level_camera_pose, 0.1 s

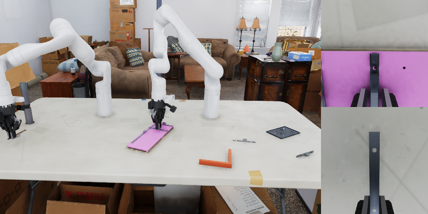R -690 517 1103, 2 100 0, 96 -2 -30, 10. L -9 539 1267, -1 100 0, -42 0 -91, 18. Camera 585, 0 33 94, 100 0 0
R328629526502600500596498470010 L498635567499600500458500409018

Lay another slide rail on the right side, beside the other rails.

R334621527512599500597488481000 L498635567499600500458500409019
